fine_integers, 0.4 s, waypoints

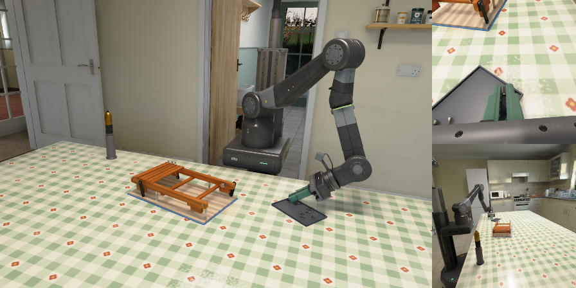R 417 210 18, 8 -81 -58, -100 -9 0, 6. Base. Camera 1383 274 504, -90 -32 -31, -34 94 3
41718,20971,1809,17384,-15818,8935,604,0,0,0

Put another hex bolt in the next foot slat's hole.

41830,19966,5000,16926,-16888,8845,3,0,-11,-1
